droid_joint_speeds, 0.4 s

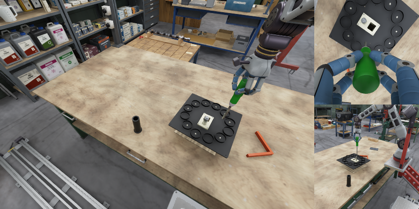R joints -13 26 100 2 56 -18, 772 130 318, -4 3 -100, 87 49 -2, 10, tips 20 -13 143, 18 13 143, -18 9 143, -18 -12 143. Torso joints 475. Base. Head 29 48. Camera 248 229 684, 58 33 -74, 49 -87 0

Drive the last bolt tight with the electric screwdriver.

[0.23, 0.16, -0.09, 0.00, -0.06, -0.24, 1.00, 0.000, 0.000, 0.000, 0.000, 0.000, 0.000, 0.000, 0.000, 0.000, 0.000, 0.000, 0.000, 0.000, 0.000, 0.000, 0.000, 0.00, 0.00]
